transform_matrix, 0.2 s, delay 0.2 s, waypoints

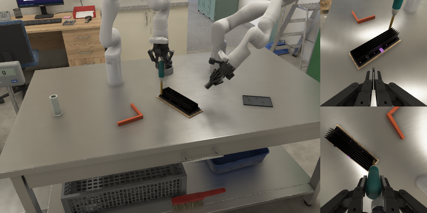R 315 -96 203, -1 0 -100, -39 -92 0, 31. L 442 124 124, -12 -64 -76, -98 19 0, 2. Camera 1579 -364 778, -82 17 -54, 21 98 -2
right matrix: 0.921 -0.389 -0.009 0.315 -0.389 -0.921 0.001 -0.096 -0.008 0.002 -1.000 0.203; gripper: 0.031
left matrix: -0.145 -0.982 -0.120 0.442 -0.745 0.188 -0.640 0.124 0.651 -0.004 -0.759 0.124; gripper: 0.002

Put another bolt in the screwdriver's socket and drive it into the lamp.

right matrix: 0.927 -0.375 -0.009 0.313 -0.375 -0.927 0.007 -0.096 -0.011 -0.003 -1.000 0.199; gripper: 0.000
left matrix: -0.163 -0.920 -0.357 0.427 -0.387 0.392 -0.834 0.056 0.907 0.003 -0.420 0.114; gripper: 0.000
